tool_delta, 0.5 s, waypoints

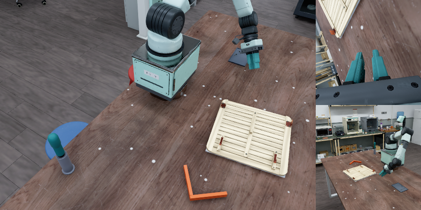R 469 805 1008, 15 73 -67, -49 64 59, 20. Camera 903, 0 73 68, 100 0 0

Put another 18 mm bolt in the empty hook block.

R446568433507500437504
